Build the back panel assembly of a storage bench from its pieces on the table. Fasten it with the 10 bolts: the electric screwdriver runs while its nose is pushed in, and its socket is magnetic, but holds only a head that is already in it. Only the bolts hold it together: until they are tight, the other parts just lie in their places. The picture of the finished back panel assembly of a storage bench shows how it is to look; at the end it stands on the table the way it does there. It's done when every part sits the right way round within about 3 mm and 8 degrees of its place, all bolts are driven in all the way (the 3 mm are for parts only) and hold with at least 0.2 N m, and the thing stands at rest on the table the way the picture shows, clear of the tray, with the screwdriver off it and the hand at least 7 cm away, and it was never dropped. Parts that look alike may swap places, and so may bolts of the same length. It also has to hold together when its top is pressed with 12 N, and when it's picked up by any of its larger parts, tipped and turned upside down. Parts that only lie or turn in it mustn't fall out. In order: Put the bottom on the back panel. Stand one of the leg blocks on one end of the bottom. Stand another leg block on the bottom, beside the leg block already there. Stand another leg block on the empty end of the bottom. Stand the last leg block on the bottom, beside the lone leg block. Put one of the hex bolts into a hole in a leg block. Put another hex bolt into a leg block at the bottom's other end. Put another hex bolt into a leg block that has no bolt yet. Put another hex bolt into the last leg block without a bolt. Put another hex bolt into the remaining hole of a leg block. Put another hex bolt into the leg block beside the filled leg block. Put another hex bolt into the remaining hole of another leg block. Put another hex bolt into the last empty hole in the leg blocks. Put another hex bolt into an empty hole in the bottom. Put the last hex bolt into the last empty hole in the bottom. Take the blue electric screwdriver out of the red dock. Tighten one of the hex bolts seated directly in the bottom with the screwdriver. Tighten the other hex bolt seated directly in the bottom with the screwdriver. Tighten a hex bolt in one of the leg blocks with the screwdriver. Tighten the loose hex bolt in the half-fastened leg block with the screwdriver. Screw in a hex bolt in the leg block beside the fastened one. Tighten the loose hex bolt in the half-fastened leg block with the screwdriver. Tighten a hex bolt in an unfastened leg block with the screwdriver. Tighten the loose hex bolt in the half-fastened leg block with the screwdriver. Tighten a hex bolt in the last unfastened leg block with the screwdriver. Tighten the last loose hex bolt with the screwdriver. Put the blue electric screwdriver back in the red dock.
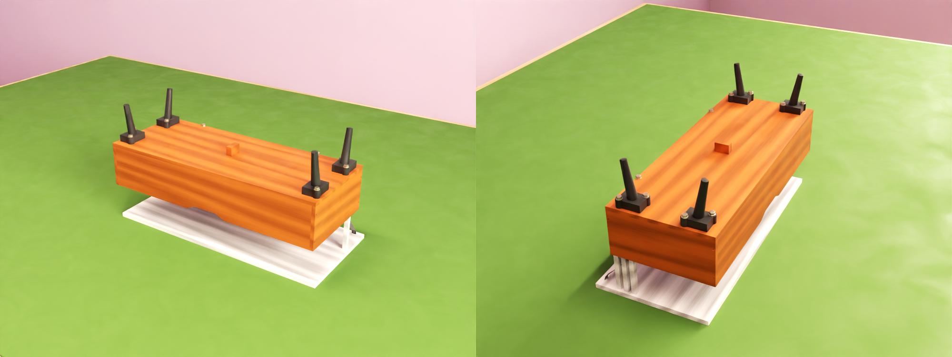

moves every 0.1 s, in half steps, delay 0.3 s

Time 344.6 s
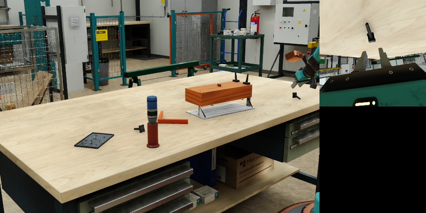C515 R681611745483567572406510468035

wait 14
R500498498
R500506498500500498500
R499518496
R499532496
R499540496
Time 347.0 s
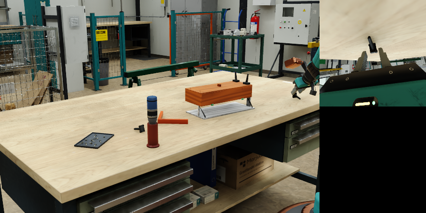C515 R681620745483568571406510468035

R500502498
R500502498
hold
hold
hold
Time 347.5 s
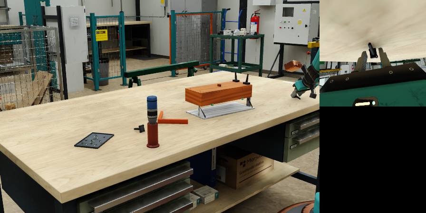C515 R681623745483568571406510468035

R500496498500500500466
hold
hold
hold
hold
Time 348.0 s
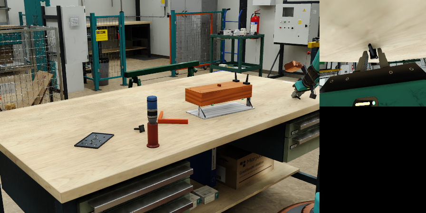C515 R680623745483568571406510468020

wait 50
R500490498
R500480498
R493460496
R483440490501500498500
R462424481502494493500
R444414473504484484500
R431416470506472476500
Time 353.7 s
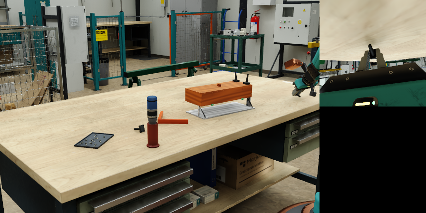C515 R679617745483568571406511468020

R426422467510462466500
R424432468511456462500
R423436466512452460500
R421440464511452460500
R418442463511454460500
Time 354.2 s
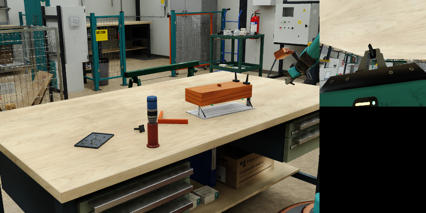C515 R664600738482568571419531450020

R414446462512454460500
R414450460514454459500
R412454461515452461500
R412456461513454462500
R409458459513454462500
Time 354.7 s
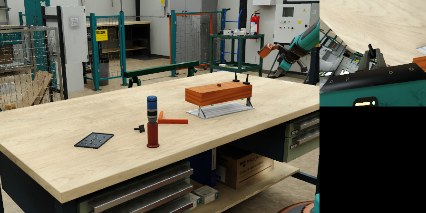C515 R645588731478567571457558431020

R407460458515454461500
R404462456515452461500
R404464456515454461500
R404468456515454461500
R404470456517454461500
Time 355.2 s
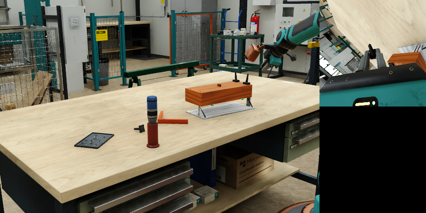C515 R625579721474567570504573431020

R404474456517454463500
R404480456517454463500
R402484457517454463500
R402484457517452461500
R402486457517452461500
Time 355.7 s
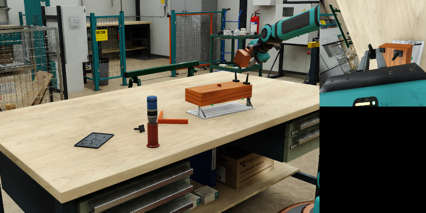C515 R603573712471567569549572451020

R403488459517454463500
R403494459519454462500
R403496459519454462500
R404500456519454462500
R402504457520454464500
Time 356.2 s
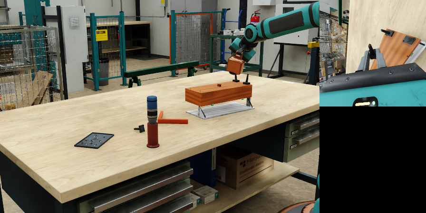C515 R580571702467567567581556484020

R404510456522454464500
R405514458522454464500
R407520460522454464500
R409526459522454464500
R411536459519460468500
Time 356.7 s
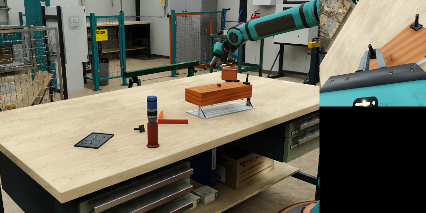C515 R556574692463566565593525528020

R414546460516468473500
R427554465510480483500
R446554473
R468546481
R485536489
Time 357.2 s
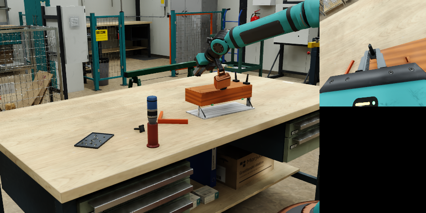C515 R537584684461566564585500552020

R495524495
R500516498
hold
hold
hold
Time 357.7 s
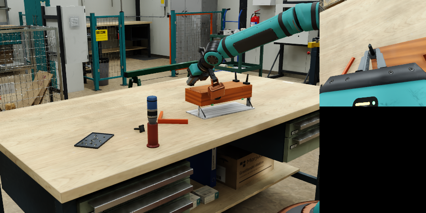C515 R534591682461566564585500552020

R502498500
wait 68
R502498500500498500500
R502502500500496498500
R500506502498494499500
R500510502498494499500
R500508502
R502506500500498498500
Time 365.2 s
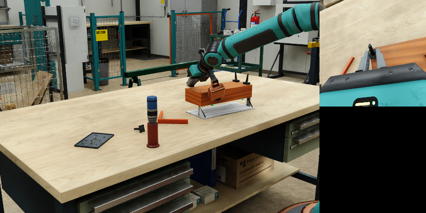C515 R534592682460567563584499554020

hold
R501502498
hold
R502500500
R502500500
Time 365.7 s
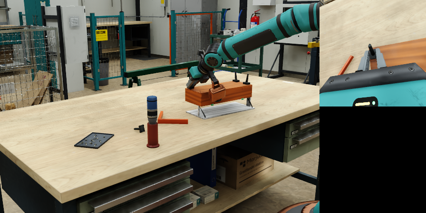C515 R534594683460568561583499556020

hold
hold
hold
hold
hold
hold
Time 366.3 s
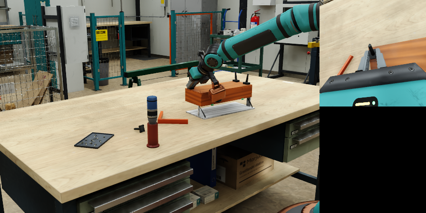C515 R534594682460568561583499556020

hold
hold
hold
hold
hold
hold
hold
hold
hold
hold
hold
hold
hold
hold
hold
hold
hold
hold
hold
hold
hold
hold
hold
hold
hold
hold
hold
hold
hold
hold
hold
hold
hold
hold
hold
hold
hold
hold
hold
hold
hold
hold
hold
hold
hold
hold
hold
hold
hold
hold
hold
hold
hold
hold
hold
hold
hold
R502498500500498500515
R502498500500498500514
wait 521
R503490495
R506482490
R508468483
R509458479
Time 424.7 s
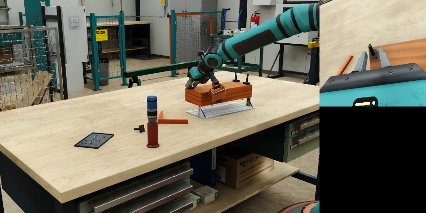C515 R534594682459568561583499556034

R493456465
R474462447
R448474425
R432488412498500499500
R422500404485498489500
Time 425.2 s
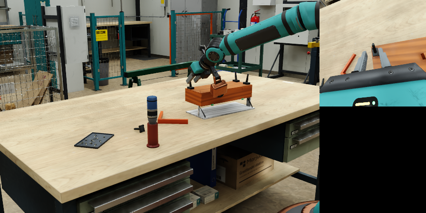C515 R533587676459568561583499556034

R417510401470496479500
R415518402457492470500
R413526400450490465500
R413530400448488466500
R413532400446488466500
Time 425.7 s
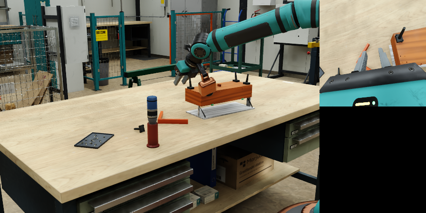C515 R516587655467580549582498558034

R415536402446488466500
R417538401444486467500
R419544407445486469500
R422548411445488469500
R431554423452490475500
